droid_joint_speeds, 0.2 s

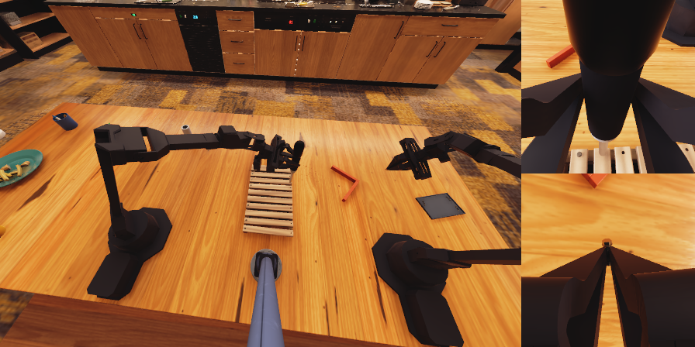R joints -7 -10 124 19 57 61, 381 -452 120, 20 25 -95, 95 19 26, 2. L joints 52 25 88 82 37 81, 331 -78 171, -4 -92 -40, -100 5 0, 29. Camera -87 8 659, 58 6 -81, 11 -99 0

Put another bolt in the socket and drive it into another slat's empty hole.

[0.52, 0.08, 0.02, 0.27, -0.20, 1.35, 1.00, 0.00, 0.00, 0.00, 0.00, 0.00, 0.00, 0.64]
